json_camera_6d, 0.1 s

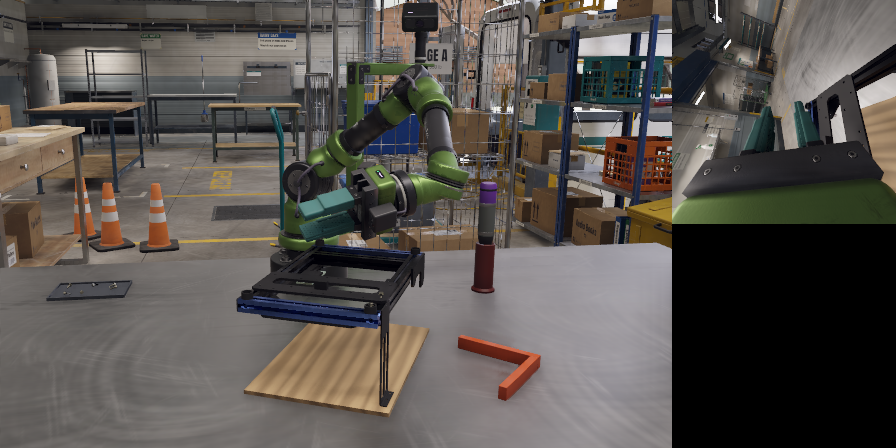R -37 -4 898, -92 28 -28, 1 73 69, 30. Camera 431, 0 -97 -22
{"arm": {"position": [-0.037, -0.004, 0.898], "rotation": [-0.400, -0.628, 0.668, 0.011, 0.725, 0.689], "gripper": 0.030}}

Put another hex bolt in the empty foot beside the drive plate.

{"arm": {"position": [-0.052, -0.010, 0.908], "rotation": [-0.388, -0.508, 0.769, 0.085, 0.811, 0.578], "gripper": 0.030}}
